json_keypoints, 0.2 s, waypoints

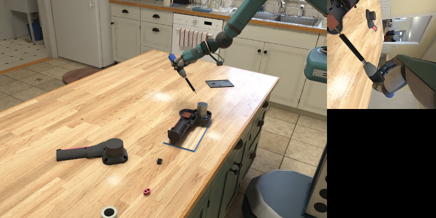R 668 298 204, 70 -19 -69, 36 92 12, 26, tips 17 27 124, 25 68 126, 6 69 125. Base. Camera 85 1429 653, 44 -76 -47, -85 -52 4
{"arm": {"points": [584.4, 320.6, 286.7, 659.7, 277.1, 201.0, 676.5, 319.6, 206.5], "thumb": [17.4, 27.3, 123.6], "index": [24.5, 68.0, 126.1], "middle": [6.5, 68.5, 125.2]}, "base": [0.0, 0.0, 0.000]}

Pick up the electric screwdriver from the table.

{"arm": {"points": [626.2, 288.7, 278.5, 681.7, 248.3, 178.9, 697.9, 273.9, 182.2], "thumb": [16.6, 57.3, 111.5], "index": [22.2, 51.2, 121.4], "middle": [5.8, 52.2, 119.0]}}
